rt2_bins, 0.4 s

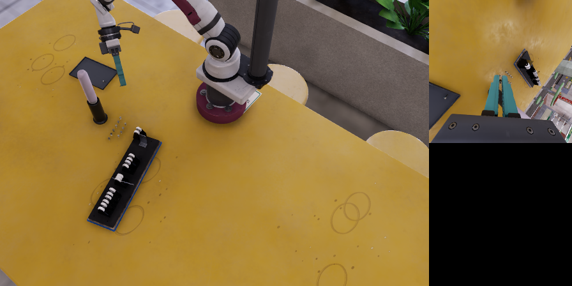R 185 -264 853, 36 51 -78, 41 66 63, 6. Camera 673 495 1875, -41 -32 -85, -62 79 0

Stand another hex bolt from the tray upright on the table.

0 138 151 133 178 153 64 255
